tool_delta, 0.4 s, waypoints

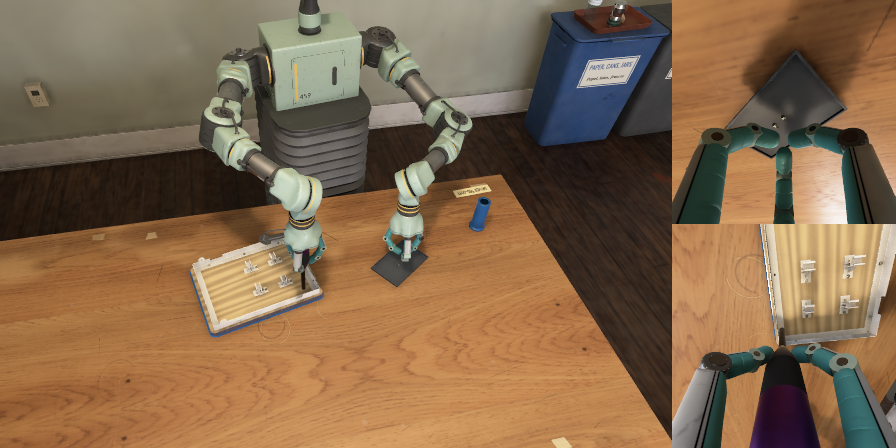R -66 1005 813, -2 100 2, 19 -2 98, 24, tips 0 -22 144, 17 8 145, -17 8 144. L 209 1126 937, 1 98 -20, 86 10 50, 11, tips 0 14 133, 12 -7 133, -12 -7 132. Base. Camera 1165, 1 73 68, 100 -2 0

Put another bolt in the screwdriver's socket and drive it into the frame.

R500500499500500500485t502526485i469478472m523488485 L502501509501499500499t500500500i500500500m500500500 B500500500
